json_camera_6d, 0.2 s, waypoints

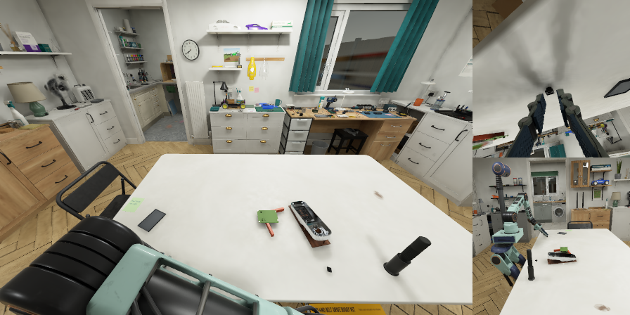R -298 412 638, 25 19 95, -94 -21 29, 25. Base. Head 1 33. Camera 725, 0 -84 -54
{"arm": {"position": [-0.298, 0.412, 0.638], "rotation": [-0.253, 0.960, -0.122, -0.935, -0.210, 0.285], "gripper": 0.025}, "base": [0.000, 0.000, 0.000], "head": [0.015, 0.574]}

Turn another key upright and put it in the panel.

{"arm": {"position": [-0.298, 0.406, 0.635], "rotation": [-0.470, 0.877, -0.104, -0.848, -0.415, 0.329], "gripper": 0.025}, "base": [0.000, 0.000, 0.000], "head": [0.015, 0.573]}
